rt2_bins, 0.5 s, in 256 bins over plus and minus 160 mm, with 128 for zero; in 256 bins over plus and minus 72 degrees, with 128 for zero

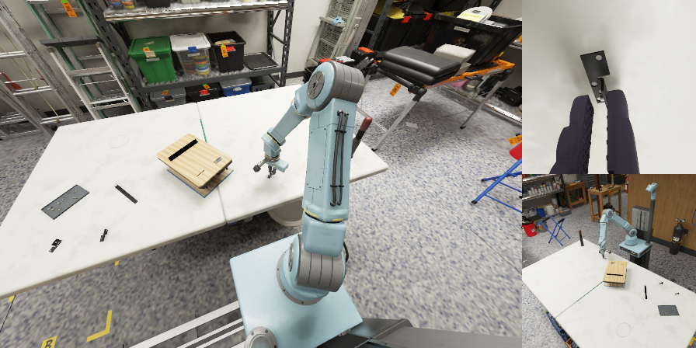R 504 -71 24, 1 0 -100, 82 57 1, 13. Base. Camera 11 159 676, 59 -21 -78, -34 -94 0

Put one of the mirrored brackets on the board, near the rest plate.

0 127 127 123 128 128 128 210 128 128 128
